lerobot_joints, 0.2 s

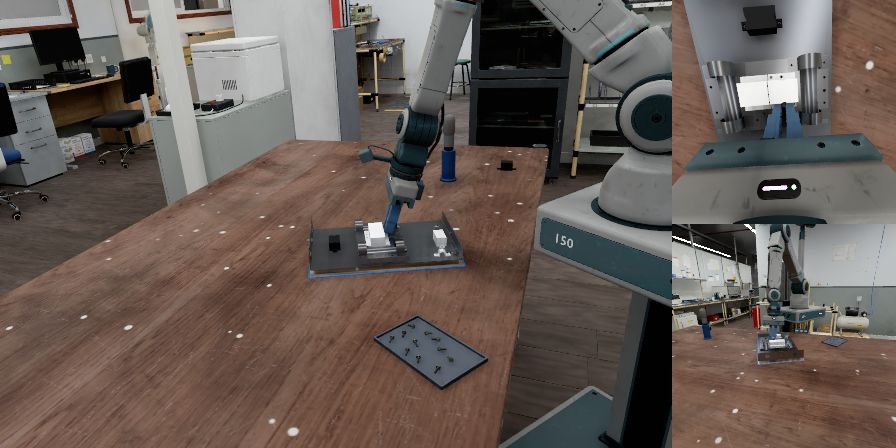R joints 73 39 8 124 51 2 -88, 270 -416 46, 21 -20 -96, -51 -86 7, 6. Torso joints 523. Base. Camera 864 394 497, -45 -80 -40, -85 52 -7
{"j1.pos": 72.9, "j2.pos": 39.4, "j3.pos": 7.8, "j4.pos": 124.2, "j5.pos": 51.2, "j6.pos": 2.0, "j7.pos": -88.1, "grip.pos": 6, "t1.pos": 523.3, "forward.pos": 0.0, "left.pos": 0.0, "turn_left.pos": 0.0}

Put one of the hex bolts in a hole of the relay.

{"j1.pos": 73.4, "j2.pos": 39.8, "j3.pos": 8.4, "j4.pos": 124.1, "j5.pos": 51.1, "j6.pos": 1.6, "j7.pos": -88.3, "grip.pos": 3, "t1.pos": 523.3, "forward.pos": 0.0, "left.pos": 0.0, "turn_left.pos": 0.0}
